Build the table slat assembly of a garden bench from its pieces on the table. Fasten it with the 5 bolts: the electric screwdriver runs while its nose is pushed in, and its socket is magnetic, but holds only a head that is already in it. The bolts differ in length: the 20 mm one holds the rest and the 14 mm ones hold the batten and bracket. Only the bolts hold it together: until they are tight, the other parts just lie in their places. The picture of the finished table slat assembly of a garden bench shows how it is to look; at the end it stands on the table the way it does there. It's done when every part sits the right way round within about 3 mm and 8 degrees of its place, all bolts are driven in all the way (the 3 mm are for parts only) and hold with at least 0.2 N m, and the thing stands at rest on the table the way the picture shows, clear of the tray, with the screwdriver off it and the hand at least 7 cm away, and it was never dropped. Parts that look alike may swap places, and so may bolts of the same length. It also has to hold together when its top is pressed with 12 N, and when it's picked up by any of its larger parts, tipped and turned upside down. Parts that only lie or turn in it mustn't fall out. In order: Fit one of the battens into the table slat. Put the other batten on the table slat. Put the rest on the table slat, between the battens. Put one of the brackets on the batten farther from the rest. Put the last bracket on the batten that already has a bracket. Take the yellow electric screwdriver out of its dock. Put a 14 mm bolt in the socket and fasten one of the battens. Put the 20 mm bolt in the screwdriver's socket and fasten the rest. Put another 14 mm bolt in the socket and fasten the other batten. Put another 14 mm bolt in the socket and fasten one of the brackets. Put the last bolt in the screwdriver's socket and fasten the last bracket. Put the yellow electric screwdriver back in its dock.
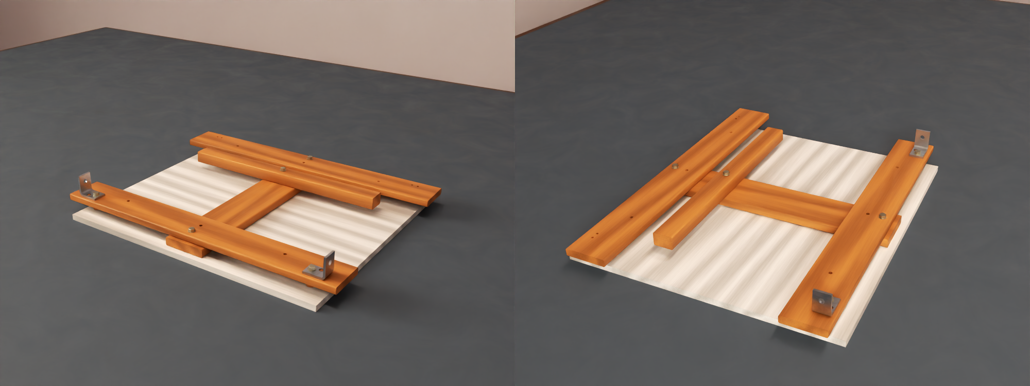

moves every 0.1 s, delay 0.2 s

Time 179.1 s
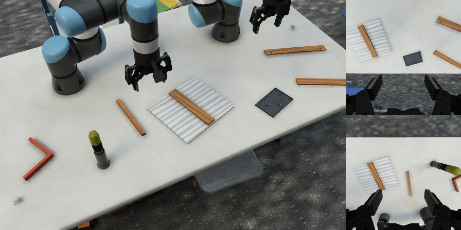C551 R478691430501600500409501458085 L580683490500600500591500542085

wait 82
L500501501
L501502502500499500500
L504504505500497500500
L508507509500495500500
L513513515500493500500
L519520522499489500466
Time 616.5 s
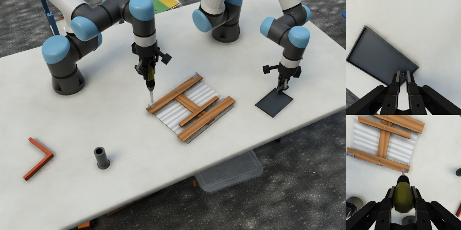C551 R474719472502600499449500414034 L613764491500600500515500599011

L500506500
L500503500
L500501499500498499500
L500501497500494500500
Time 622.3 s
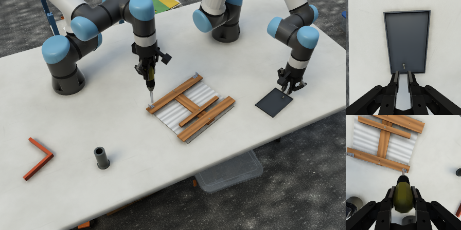C551 R474719471502600499449500414034 L618761487500600501435500576017

L498507499500495500500
L498508499500495500500
L499509500500496500500
L499510500500497500500
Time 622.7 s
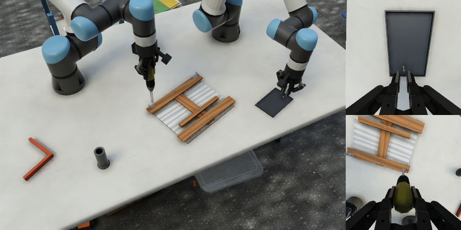C551 R474719472502600499449500414034 L618763487500600501430500571013

L499507500499498500500
L499505500
L500503500
L501502500
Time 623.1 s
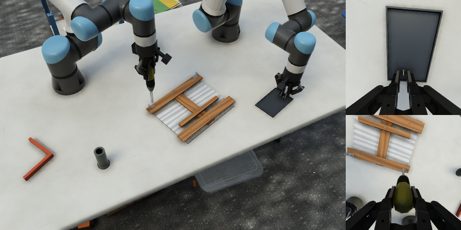C551 R474719472502600499449500414034 L617767486500600500427500569013

L500502500
L500502500
L500502500
L500501500500500500486
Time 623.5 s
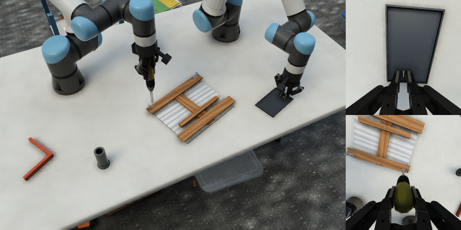C551 R474719471502600499449500414034 L617768486500600500427500569013

L500500500
hold
hold
hold
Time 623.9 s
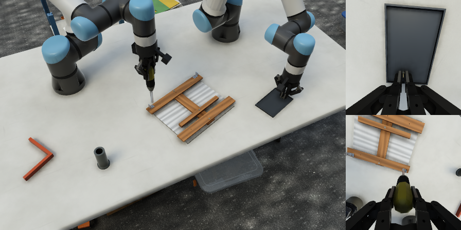C551 R474719471502600499449500414034 L617768486500600500427500569006

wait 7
L500499500
L500498500
L499497500
L496496498
L495498498
L497502498
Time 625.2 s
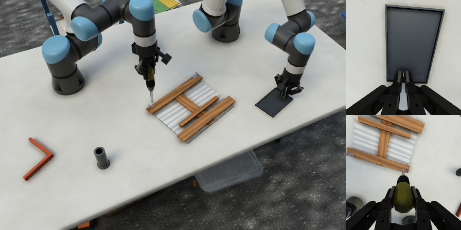C551 R474719472502600499449500414034 L617768486500600500427500569006

L498504499
L499503499
L500502500500500500515
L500501500500500500507
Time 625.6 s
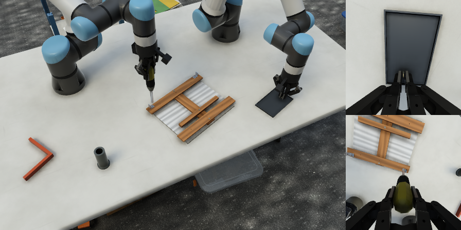C551 R474719472502600499449500414034 L615768486500600500427500569006

hold
hold
L500499500
L500497500
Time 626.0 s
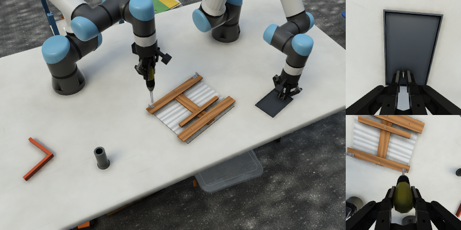C551 R474719472502600499449500414034 L615768486500600500427500569013

L501492501
L501487501500500500503
L502482502500500500503
L503478503500500500495
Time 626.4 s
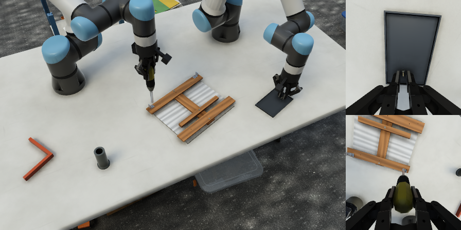C551 R474719472502600499449500414034 L616766486500600500427500569013

L503483503
L502496502
L501505501
L500506500
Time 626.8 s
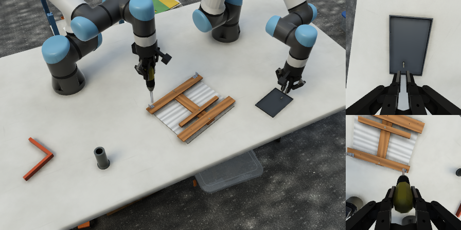C551 R474719471502600500449500414034 L617759487500600500427500569011

hold
hold
L500500500
hold
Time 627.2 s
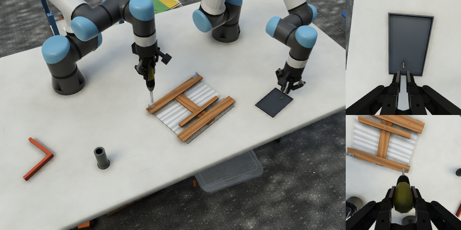C551 R474719471502600499449500414034 L617760487500600500427500569011

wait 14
L500501500
L500503500
L500505500
L500506500
L500507500
L500509500
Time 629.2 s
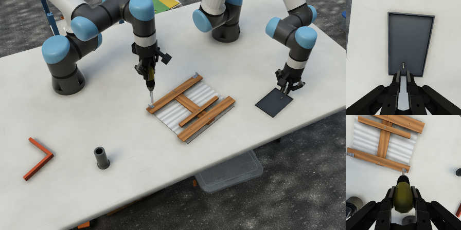C551 R474719472502600499449500414034 L617762487500600500427500569011

L499510500
L500509500
L500507500
L500505500
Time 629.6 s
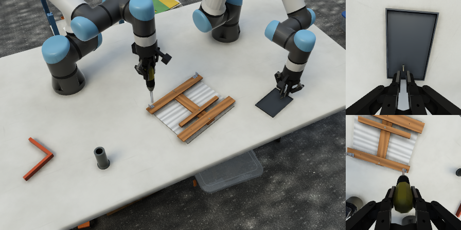C551 R474719472502600499449500414034 L616766487500600500427500569011

hold
L500502500
L500502500
L500502500
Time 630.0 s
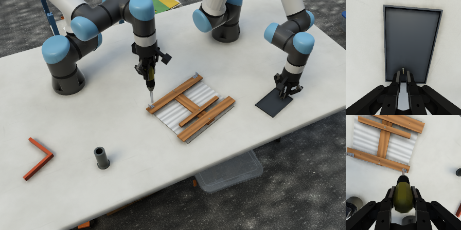C551 R474719472502600499449500414034 L617768487500600500427500569011

L500501500
L500501500501499500489
hold
L500500500500500500500
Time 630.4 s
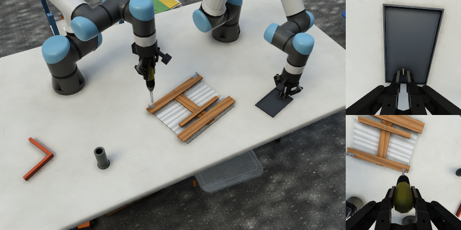C551 R474719471502600499449500414034 L617768487500600500427500569009

hold
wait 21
R501497500 L500498500
R503495500501500499500 L500496500
R508493502502500496500 L499491500
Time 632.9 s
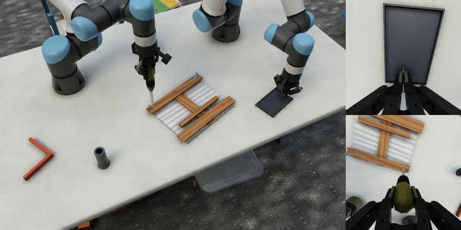C551 R474719472502600499449500414034 L617768487500600500427500568002

R515492504504500492500 L496487501499501501500
R525491507505500488500 L486484502497503504500
R533492509507500485500 L474484505495504507500
R537493510508500483500 L463485507493506510500
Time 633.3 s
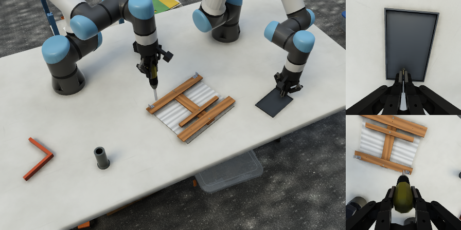C551 R479717473510599503450508414034 L615764487499600499428500569002

R538494510508500482500 L457488509492508512500
R538496510508500482500 L456491510492508512500
R539498511508500482500 L454493510492508513500
R539499511509500483500 L454495510492508513500
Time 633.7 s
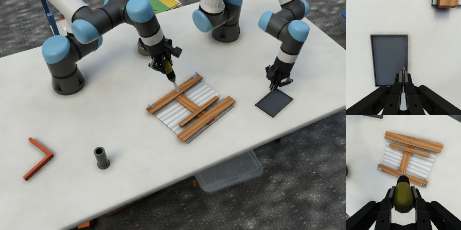C551 R495714477533593514454529416034 L599758491485598490435498576002

R539499511508500483500 L453496510491508513500
R534502510507500485500 L453496510491508513500
R528504510506500488500 L453495510492508513500
R519505507504500492500 L452495509492507512500
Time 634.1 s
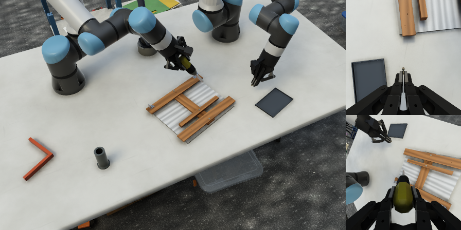C551 R509714481552582523462546420034 L582756495469593482443497582002

R511505504 L452494507492507512500
R506503502501501498500 L459492505493506510500
R503501501 L466490503495505508500
R501500500500500499500 L477492500497503505500
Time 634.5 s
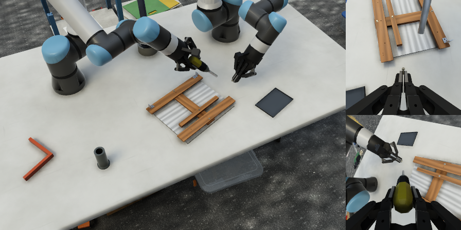C551 R519716484561574528468555423034 L559753499449583475454499589002

L486494499498502503500
L493496498
L497497498500500501500
hold
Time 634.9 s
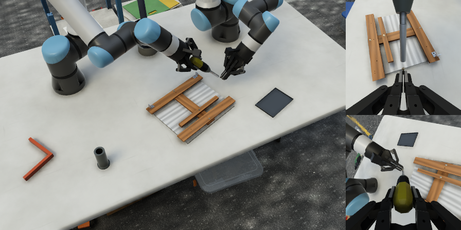C551 R519717484562574527468555423034 L550750499444578473458500591002

L500499500
hold
hold
hold
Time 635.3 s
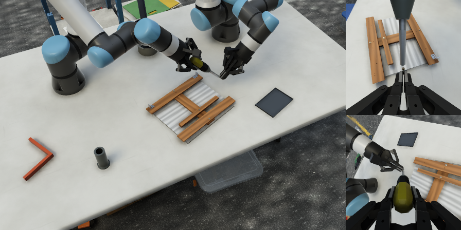C551 R519717484562574527468555423034 L550749499443578474458500591002

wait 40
L500500499
L499500498
hold
L498498499
L498497499
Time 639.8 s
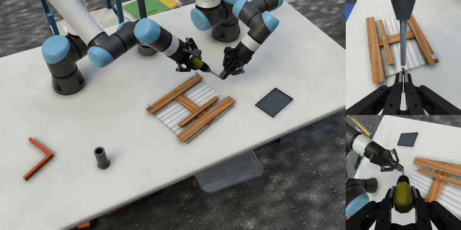C551 R519717484562574527468555423034 L549749498443578474458500591002

L498497499
L498498499
hold
L499499500
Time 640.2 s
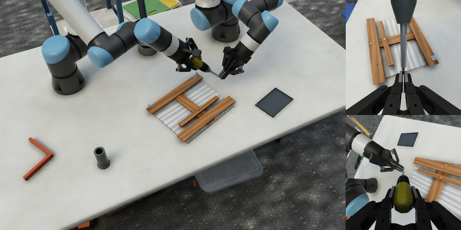C551 R519717484562574527468555423034 L549748498443578474458500591002

L499498500
R499499500502502500500 L499498499
R499500500505506502500
R500500500507508503500
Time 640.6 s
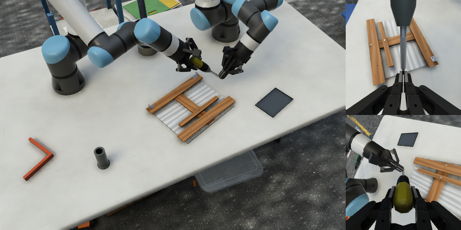C551 R519717484562574528468555423034 L548748498443578474458500591002

R500500500507509504500
R500500500507509504500
R500500500507509504500
R500500500506507503500
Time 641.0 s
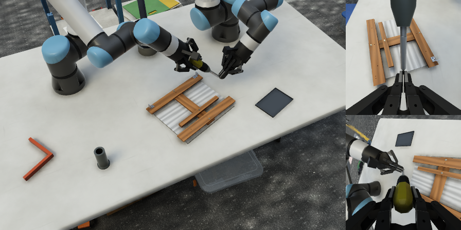C551 R519717484562574527457561434034 L548748497443578474458500591002

hold
hold
hold
hold
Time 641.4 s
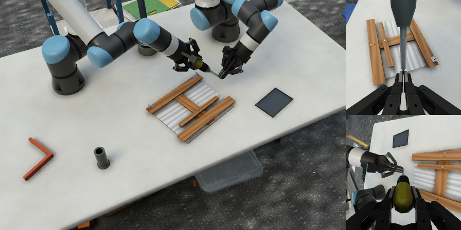C551 R519717484562574527450564441034 L548748497443578474458500591002

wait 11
L499499500
R500500500503504502500
R500500500507509504500
R501500500509511504500
R500500500509511504500
R500499500509511504500
